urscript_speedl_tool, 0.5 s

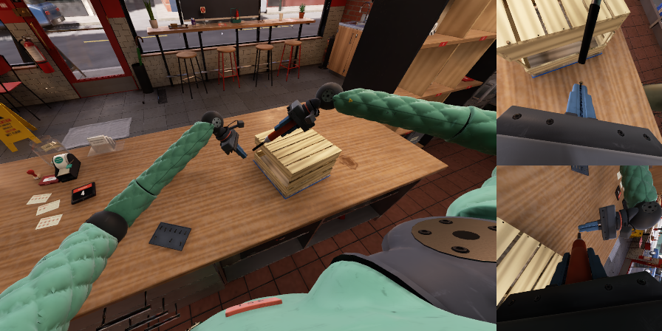R 130 427 599, -70 71 5, -71 -70 5, 31. L -23 563 601, 58 82 -4, -8 0 -100, 2. Base. Head -21 46. Camera 1522, 0 73 69, 100 0 0

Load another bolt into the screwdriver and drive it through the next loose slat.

speedl(in_tool([0.002, -0.001, 0.000, 0.00, 0.00, 0.00]), a=5) # right
rq_move(207) # right
speedl(in_tool([0.012, -0.008, 0.002, -0.01, 0.01, -0.01]), a=5) # left
rq_move(255) # left
set_base([0.000, 0.000, -0.002])
set_head([0.00, 0.00])
